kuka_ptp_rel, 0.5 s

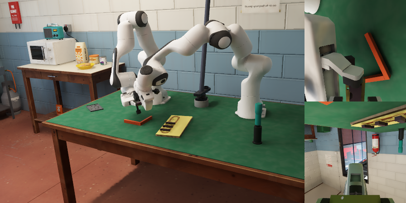R joints -19 15 19 159 121 76 -173, 457 -194 139, 54 83 -11, -83 55 7, 59. L joints 19 40 32 101 23 42 -4, 463 -184 147, -37 -45 -81, 41 71 -58, 30. Camera 1935 900 729, -79 -54 -30, -54 84 -7

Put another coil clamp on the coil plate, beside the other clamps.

R: GRIP(48.7)
L: PTP_REL {A1 0.00, A2 0.07, A3 -0.02, A4 -0.20, A5 -0.13, A6 0.30, A7 -0.10}
L: GRIP(0.4)
